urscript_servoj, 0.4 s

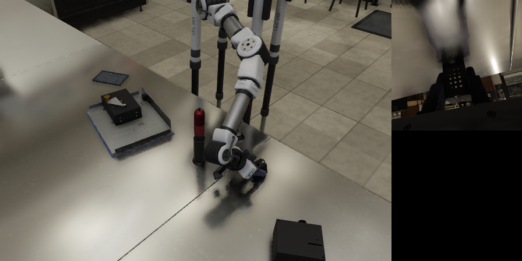R joints -59 87 124 58 99 101 30, 617 433 23, -65 38 -66, -51 -86 0, 31. Torso joints 664. Base. Camera 1392 688 856, -64 -42 -64, -55 83 0
servoj([-1.0277, 1.5154, 2.1727, 1.0162, 1.7257, 1.7700, 0.5253])
rq_move(183)
set_torso([0.664])
set_base([0.000, 0.000, 0.0000])

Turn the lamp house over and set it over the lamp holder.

servoj([-1.0392, 1.5416, 2.1655, 1.0458, 1.7158, 1.7850, 0.5221])
rq_move(255)
